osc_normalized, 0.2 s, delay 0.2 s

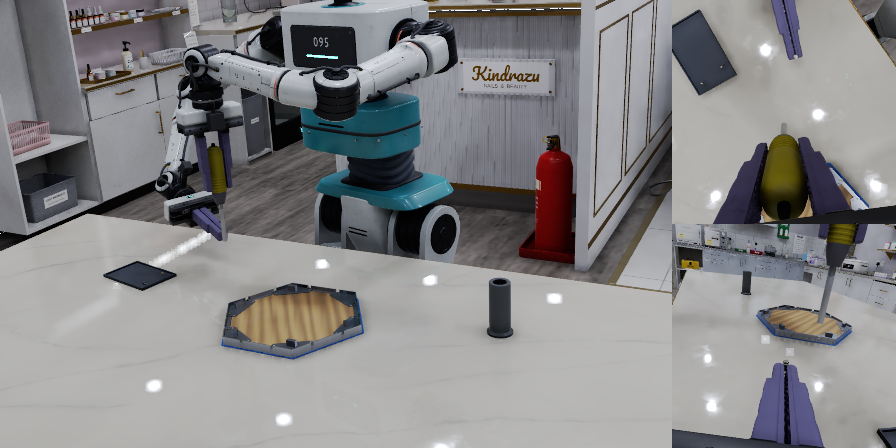R 382 -142 67, 16 96 -23, 99 -17 0, 2. L 452 -34 225, 0 0 -100, -96 28 0, 34. Base. Camera 1464 1359 721, -66 -68 -34, -70 71 -7

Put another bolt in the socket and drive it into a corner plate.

[0.000, 0.000, 0.000, 0.000, 0.000, 0.000, 1.00, -0.129, -0.195, 0.005, 0.010, 0.000, -0.184, 0.63, 0.000, 0.000, 0.000]
